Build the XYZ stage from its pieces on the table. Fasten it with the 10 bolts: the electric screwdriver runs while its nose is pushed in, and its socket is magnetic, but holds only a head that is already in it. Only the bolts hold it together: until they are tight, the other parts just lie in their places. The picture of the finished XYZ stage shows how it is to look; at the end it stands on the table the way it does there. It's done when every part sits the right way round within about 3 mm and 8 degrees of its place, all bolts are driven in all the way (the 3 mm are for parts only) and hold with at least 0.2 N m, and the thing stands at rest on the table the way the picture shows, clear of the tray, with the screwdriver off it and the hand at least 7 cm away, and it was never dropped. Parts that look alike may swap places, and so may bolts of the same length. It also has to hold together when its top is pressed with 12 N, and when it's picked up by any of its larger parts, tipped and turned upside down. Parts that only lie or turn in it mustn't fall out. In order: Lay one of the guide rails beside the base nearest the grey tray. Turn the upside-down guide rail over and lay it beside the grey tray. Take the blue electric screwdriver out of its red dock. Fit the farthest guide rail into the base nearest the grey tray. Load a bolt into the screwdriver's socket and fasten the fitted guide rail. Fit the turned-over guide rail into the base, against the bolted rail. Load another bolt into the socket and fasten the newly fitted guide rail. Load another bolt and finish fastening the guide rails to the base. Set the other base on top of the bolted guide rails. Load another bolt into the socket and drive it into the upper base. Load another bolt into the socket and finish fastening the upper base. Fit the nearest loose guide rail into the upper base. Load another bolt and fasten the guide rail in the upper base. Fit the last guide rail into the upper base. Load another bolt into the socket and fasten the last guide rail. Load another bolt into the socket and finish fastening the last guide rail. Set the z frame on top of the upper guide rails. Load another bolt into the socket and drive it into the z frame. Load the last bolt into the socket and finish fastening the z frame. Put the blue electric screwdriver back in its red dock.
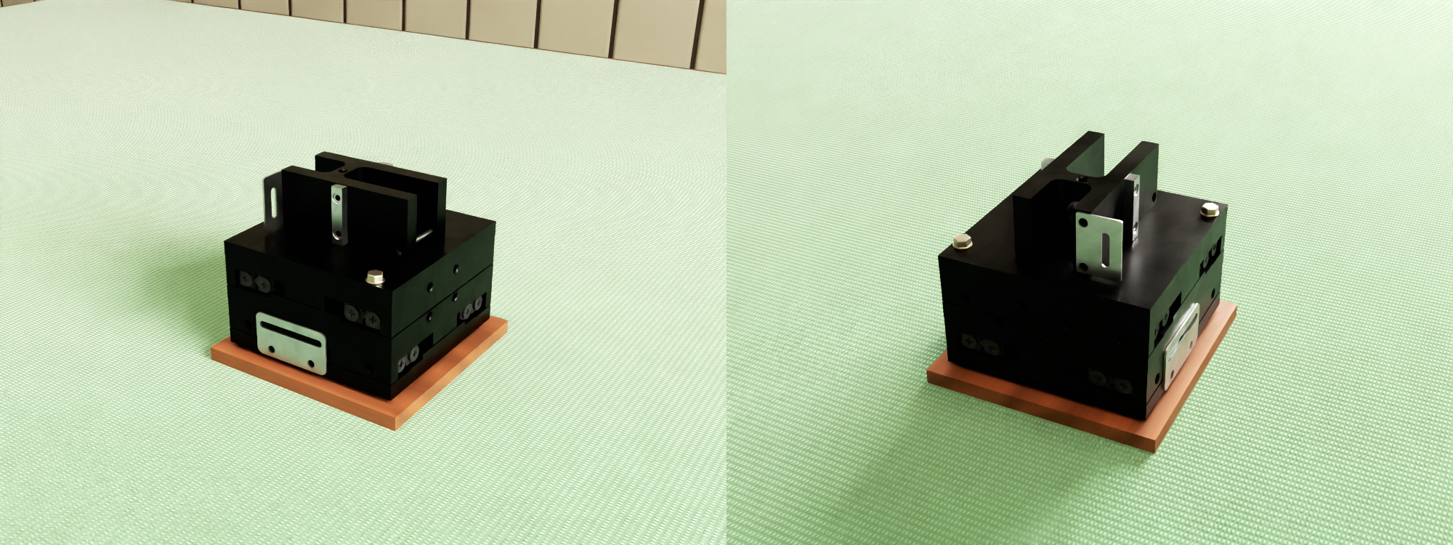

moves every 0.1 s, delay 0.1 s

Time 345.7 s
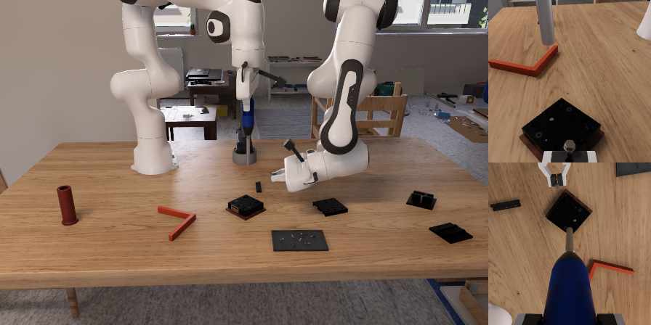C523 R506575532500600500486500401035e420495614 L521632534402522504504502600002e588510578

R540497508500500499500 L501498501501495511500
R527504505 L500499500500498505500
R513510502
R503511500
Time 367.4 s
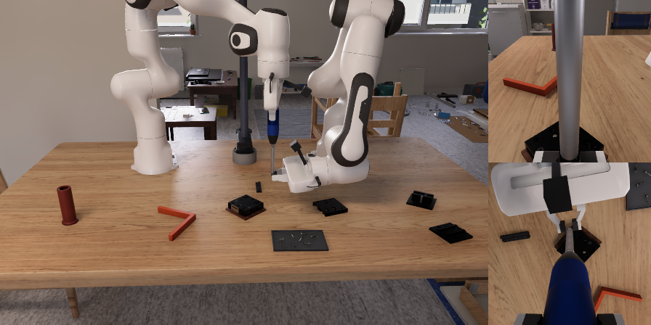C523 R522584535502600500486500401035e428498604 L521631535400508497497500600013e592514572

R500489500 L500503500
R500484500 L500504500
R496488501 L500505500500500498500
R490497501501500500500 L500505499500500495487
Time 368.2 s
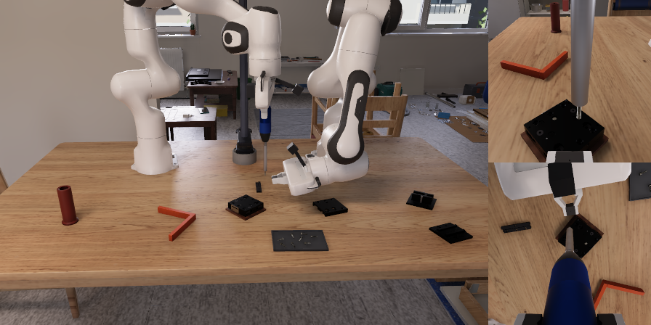C523 R514585537502600501487501401035e425496609 L522635535402521497497500600000e590512574

R471535505 L502507502500500486500
R480528504501500500500 L501504501500500491500
R489519502 L500503501500500495500
R495512500
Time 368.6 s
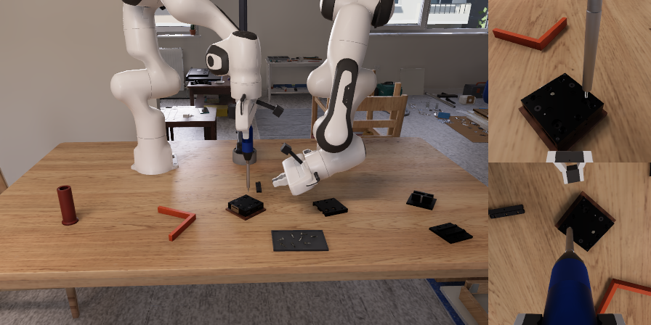C523 R502600539502600503487503401035e423496610 L523638535408540497497500600000e586508580

R499506500
hold
hold
hold
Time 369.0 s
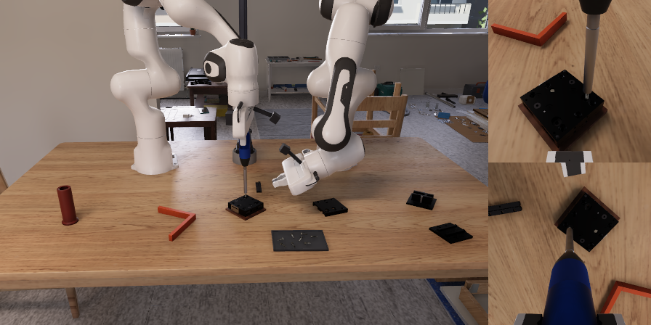C523 R501604539502600503487503401035e423496609 L523638536409541497497500600000e585508580

hold
hold
hold
hold
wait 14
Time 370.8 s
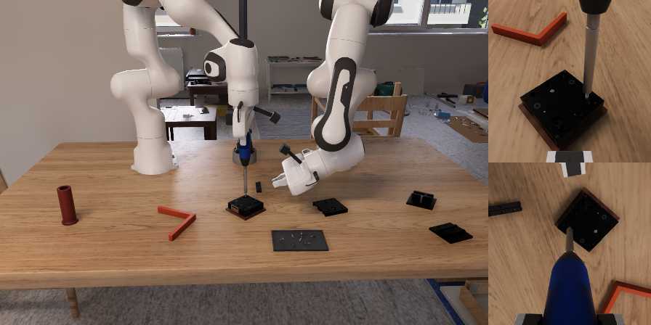C523 R501604539502600503487503401035e423496609 L523638536409541497497500600000e585508580

hold
hold
hold
hold
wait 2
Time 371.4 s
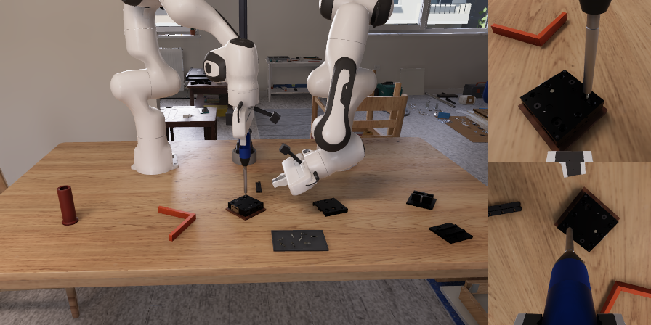C523 R501604539502600503487503401035e423496609 L523638536409541497497500600000e585508580

hold
hold
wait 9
R500500499
R499501499
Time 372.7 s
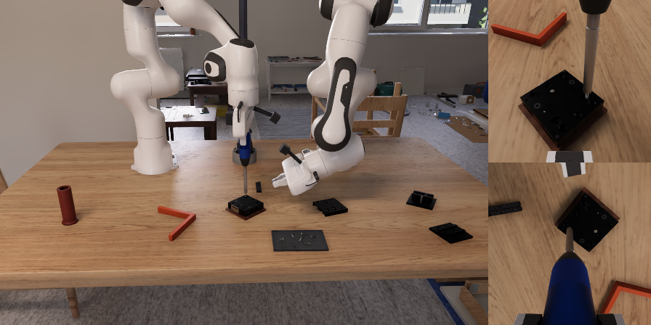C523 R501604539502600503487503401035e423496609 L523638536409541497497501600000e585508580

R498502499
R498502500
R499502500
R500502501
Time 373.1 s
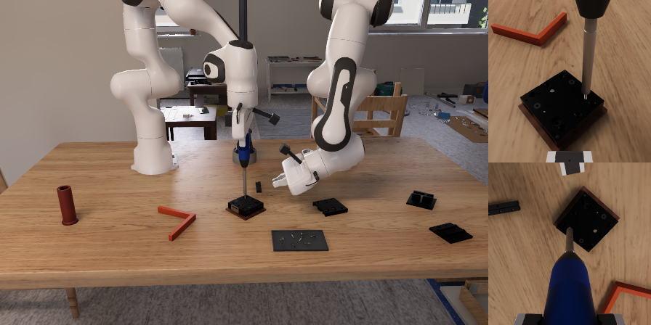C523 R500605539502600503487503401035e423496609 L523638536409541497497501600000e585508580

R500502501
R500502501
R499501500
R499500499
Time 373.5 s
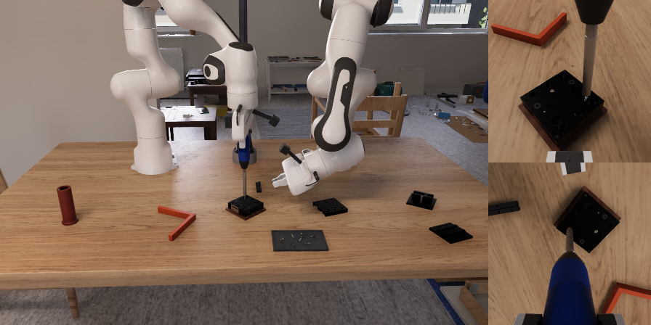C523 R500606539502600503487503401035e424496608 L523638536409541497497500600000e585508580

R500499498
R501499498
R501499499500500501500
R501500500
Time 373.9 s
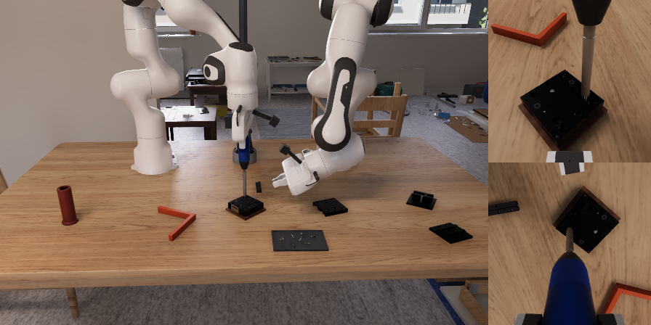C523 R500606538502600503487504401035e424496608 L523638536409541497497500600000e585508580

R501500502
R500499503
R499498503
hold
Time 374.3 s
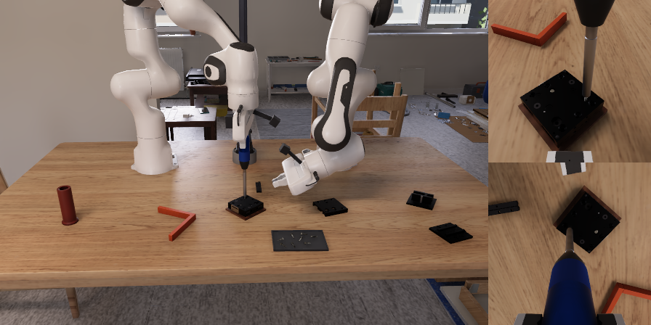C523 R500606539502600503487503401035e424496608 L523638536409541497497501600000e585508580

R499499500
R498499499
hold
R500500499
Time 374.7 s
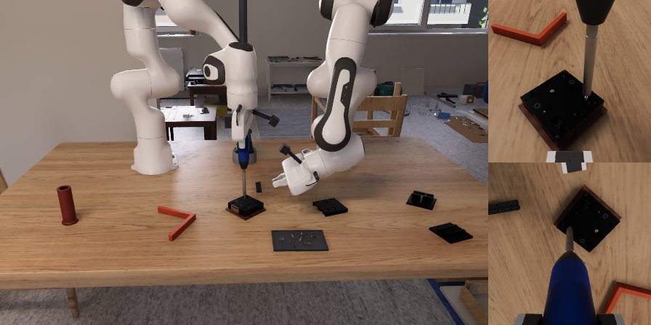C523 R500606539502600503487503401035e424496608 L523638536409541497497500600000e585508580

R502501499
R501501500
R500501500
hold
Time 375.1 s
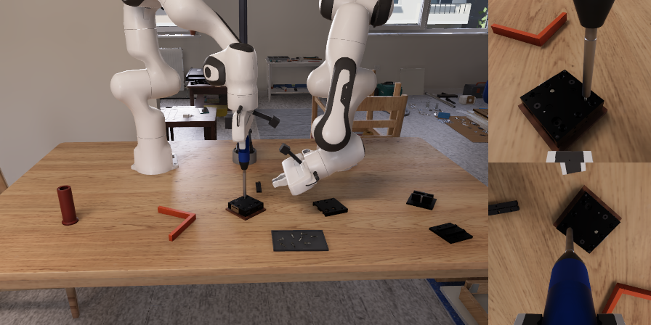C523 R500607539502600503487503401035e424496608 L523638536409541497497500600000e585508580

hold
hold
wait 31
L499500500
L495502500
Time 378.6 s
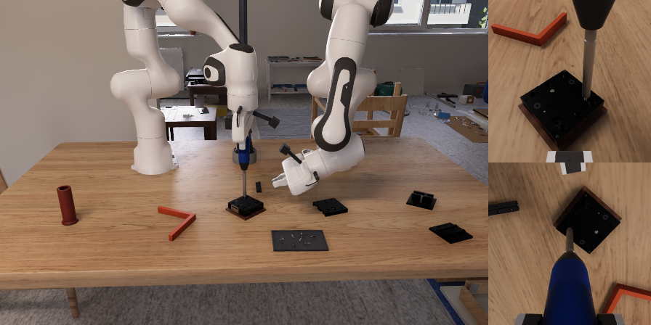C523 R500607539502600503487503401035e424496608 L523638536409541497497500600000e585508580

L490506500
L484510499
L480513499
L477514499
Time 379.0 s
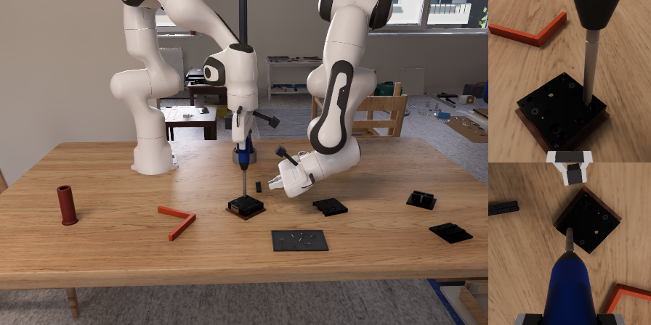C523 R500607539502600503487503401035e424496608 L519640535409541497497501600000e584510577

L477513499
L481512499
L486511500
L492509500
